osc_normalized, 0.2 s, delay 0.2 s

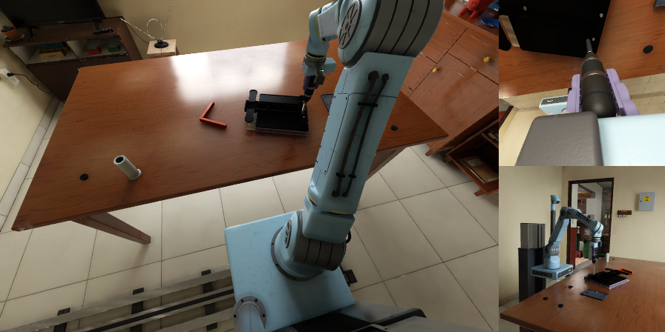R 557 -186 202, 1 0 -100, 0 -100 0, 33. Base. Camera 8 168 624, 52 -13 -84, -24 -97 0

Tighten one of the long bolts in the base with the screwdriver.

[0.001, 0.000, 0.013, 0.000, 0.000, 0.000, 1.00, 0.000, 0.000, 0.000]
